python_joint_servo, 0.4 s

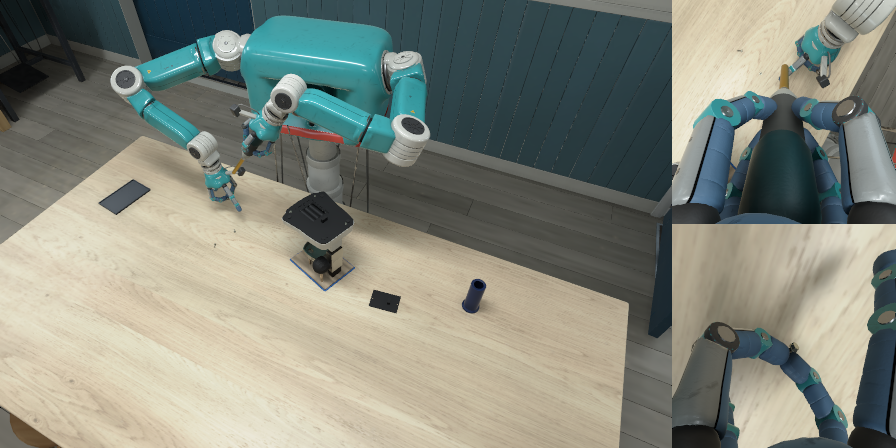R joints 56 68 -86 129 -116 60 -71, 305 -239 46, 0 17 -99, 85 -52 -9, 0, tips 0 -5 110, 78 0 121, 0 6 110, -80 0 121. L joints 85 31 -53 106 -88 73 -18, 377 -66 355, 1 -57 -82, -34 -77 54, 22, tips 0 17 123, 16 0 123, 0 -19 122, -18 0 122. Torso joints 461. Base. Camera 1212 430 1079, -64 -21 -74, -29 96 -1
right.servo_j([0.976, 1.179, -1.496, 2.244, -2.019, 1.043, -1.244])
right.gripper.move(0.000)
right.move_thumb(0.000, -0.005, 0.110)
right.move_index(0.078, 0.000, 0.121)
right.move_middle(0.000, 0.006, 0.110)
right.move_ring(-0.080, 0.000, 0.121)
left.servo_j([1.488, 0.546, -0.930, 1.852, -1.528, 1.275, -0.315])
left.gripper.move(0.022)
left.move_thumb(0.000, 0.017, 0.123)
left.move_index(0.016, 0.000, 0.123)
left.move_middle(0.000, -0.019, 0.122)
left.move_ring(-0.018, 0.000, 0.122)
torso.move(0.461)
base.move(0.000, 0.000, 0.000)

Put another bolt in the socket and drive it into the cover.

right.servo_j([0.878, 1.229, -1.361, 2.212, -1.912, 0.972, -0.625])
right.move_thumb(0.000, 0.003, 0.104)
right.move_middle(0.000, -0.007, 0.100)
right.move_ring(-0.084, 0.000, 0.118)
left.servo_j([1.483, 0.546, -0.933, 1.855, -1.533, 1.271, -0.315])
left.gripper.move(0.008)
left.move_thumb(0.001, -0.006, 0.109)
left.move_index(-0.016, -0.004, 0.099)
left.move_middle(0.002, 0.014, 0.098)
left.move_ring(0.010, -0.005, 0.104)
torso.move(0.464)
